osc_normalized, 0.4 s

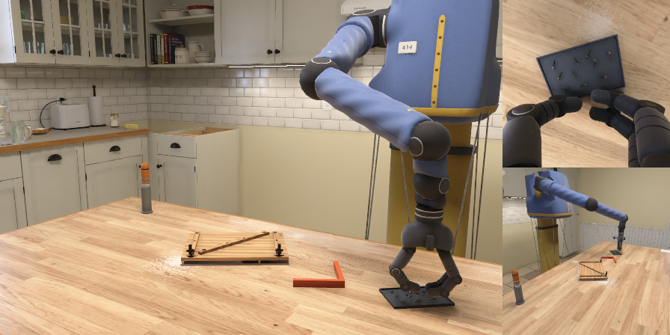R 795 174 36, 0 0 -100, -34 94 0, 12, tips 0 -18 159, 15 16 160, -15 16 160. Base. Camera 1840 362 523, -83 -52 -19, -53 85 0

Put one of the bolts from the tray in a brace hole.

[-0.048, -0.021, -0.070, 0.002, -0.004, 0.026, 0.85, 0.000, 0.000, 0.000, 0.000, 0.000, 0.000, 0.000, 0.000, 0.000, 0.000, 0.000, 0.000]
